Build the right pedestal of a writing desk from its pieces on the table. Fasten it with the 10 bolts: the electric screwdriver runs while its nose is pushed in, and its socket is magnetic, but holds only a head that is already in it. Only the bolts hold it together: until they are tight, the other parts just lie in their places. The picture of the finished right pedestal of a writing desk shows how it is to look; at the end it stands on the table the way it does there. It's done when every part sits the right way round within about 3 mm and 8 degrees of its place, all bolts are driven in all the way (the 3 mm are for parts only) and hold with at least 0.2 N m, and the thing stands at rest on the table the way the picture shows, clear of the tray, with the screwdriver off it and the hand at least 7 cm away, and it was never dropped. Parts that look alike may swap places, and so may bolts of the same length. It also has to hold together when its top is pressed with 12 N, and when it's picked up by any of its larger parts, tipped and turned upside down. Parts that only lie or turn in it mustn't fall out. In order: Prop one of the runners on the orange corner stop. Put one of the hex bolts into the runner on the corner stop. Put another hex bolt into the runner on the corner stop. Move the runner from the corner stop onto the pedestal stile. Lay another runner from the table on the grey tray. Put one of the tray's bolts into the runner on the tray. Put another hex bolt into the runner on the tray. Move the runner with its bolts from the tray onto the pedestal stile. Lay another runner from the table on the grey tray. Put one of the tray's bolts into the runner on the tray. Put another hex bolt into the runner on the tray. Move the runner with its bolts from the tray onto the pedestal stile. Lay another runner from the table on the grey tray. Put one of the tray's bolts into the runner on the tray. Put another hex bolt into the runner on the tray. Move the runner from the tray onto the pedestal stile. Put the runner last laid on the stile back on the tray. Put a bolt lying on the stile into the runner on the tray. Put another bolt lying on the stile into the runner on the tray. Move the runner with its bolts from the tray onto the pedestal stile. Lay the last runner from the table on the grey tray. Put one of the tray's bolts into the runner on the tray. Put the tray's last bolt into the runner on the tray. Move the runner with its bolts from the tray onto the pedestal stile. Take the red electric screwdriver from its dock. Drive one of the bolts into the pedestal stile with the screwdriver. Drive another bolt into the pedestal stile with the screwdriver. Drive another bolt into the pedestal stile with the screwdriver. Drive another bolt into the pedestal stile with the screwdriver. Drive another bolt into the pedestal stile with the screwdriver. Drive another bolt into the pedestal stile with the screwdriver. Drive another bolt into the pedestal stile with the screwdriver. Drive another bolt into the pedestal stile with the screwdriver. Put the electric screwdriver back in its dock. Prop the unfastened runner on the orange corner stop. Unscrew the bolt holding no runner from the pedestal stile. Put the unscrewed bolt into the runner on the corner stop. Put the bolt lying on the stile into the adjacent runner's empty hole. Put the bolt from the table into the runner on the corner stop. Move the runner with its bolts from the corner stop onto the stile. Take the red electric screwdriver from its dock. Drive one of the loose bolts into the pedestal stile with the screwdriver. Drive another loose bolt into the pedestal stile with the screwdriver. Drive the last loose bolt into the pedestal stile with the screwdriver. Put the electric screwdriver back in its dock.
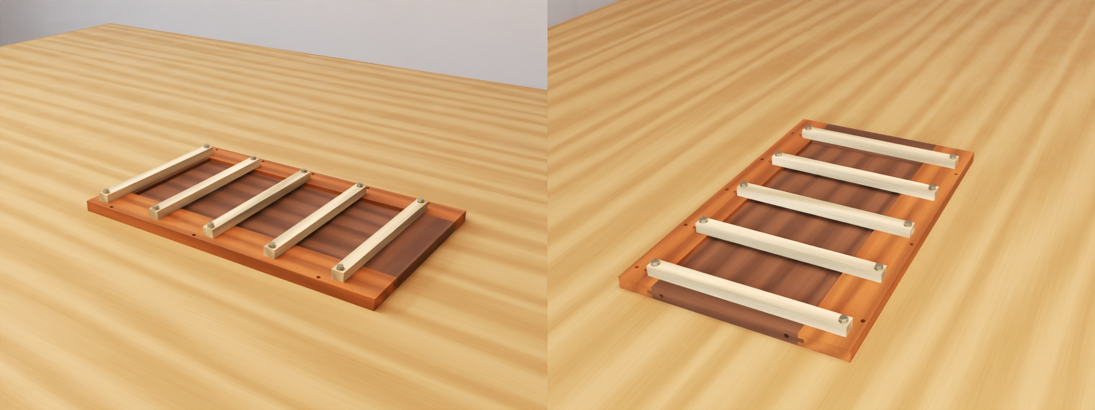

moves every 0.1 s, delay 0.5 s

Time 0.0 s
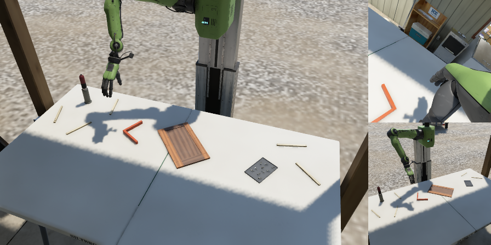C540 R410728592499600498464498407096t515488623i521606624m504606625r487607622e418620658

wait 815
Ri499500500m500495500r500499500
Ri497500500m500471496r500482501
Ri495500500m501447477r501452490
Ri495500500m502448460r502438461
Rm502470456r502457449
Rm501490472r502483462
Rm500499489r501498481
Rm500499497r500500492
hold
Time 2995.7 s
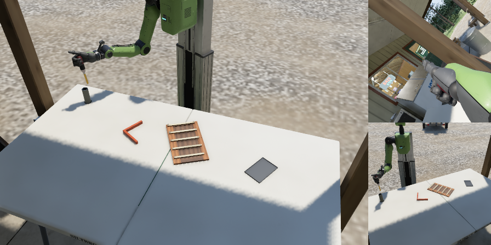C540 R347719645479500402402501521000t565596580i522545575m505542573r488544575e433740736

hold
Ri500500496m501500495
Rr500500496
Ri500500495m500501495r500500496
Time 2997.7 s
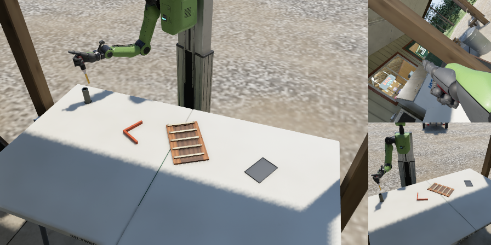C540 R347719645479500402402501521000t566595580i522541572m505537568r488538570e433740736

Rr500501495
hold
Ri500501495r500501495
Rm501502494
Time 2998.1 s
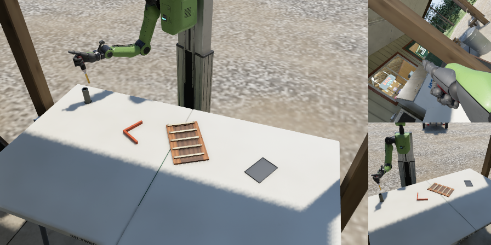C540 R347719645479500402402501521000t566595580i522540572m505537568r488537569e433740736

Rr500501495
hold
Rm500502494r500501495
Ri500501495
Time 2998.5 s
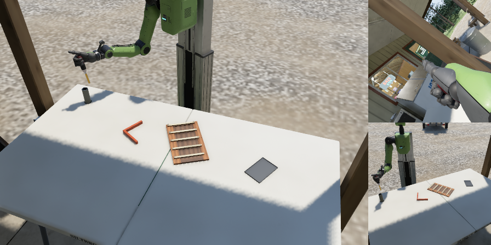C540 R347719645479500402402501521000t566595580i522540571m505536567r488537569e433740736

Rr500501495
hold
Rm500502494
Rr500501495
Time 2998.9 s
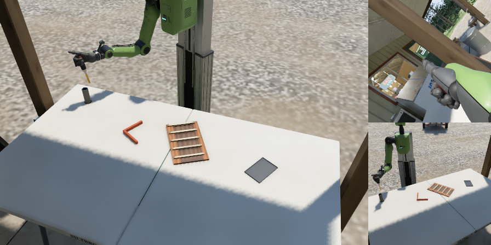C540 R347719645479500402402501521000t566595580i522540571m505536566r488536568e433740736

hold
Ri500501495
hold
hold
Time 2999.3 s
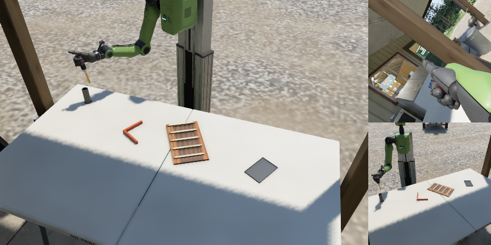C540 R347719645479500402402501521000t566595580i522539570m505535566r488536568e433740736

hold
Rm500502494r500501495
hold
hold
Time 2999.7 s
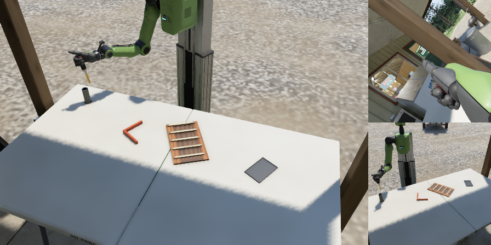C540 R347719645479500402402501521000t566595580i522539570m505535566r489535567e433740736

Ri500501495
Rr500501495
hold
hold
Ri500501495m500502494
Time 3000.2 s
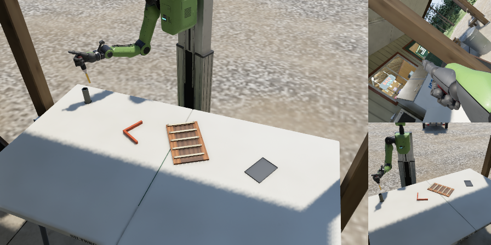C540 R347719645479500402402501521000t566595580i522539570m505535565r489535567e433740736

hold
hold
Ri500501495r500501495
hold
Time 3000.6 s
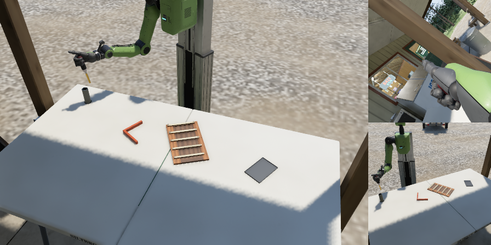C540 R347719645479500402402501521000t566595580i522538569m505534565r489535566e433740736

hold
Ri501501495m500503494r500502495
hold
hold
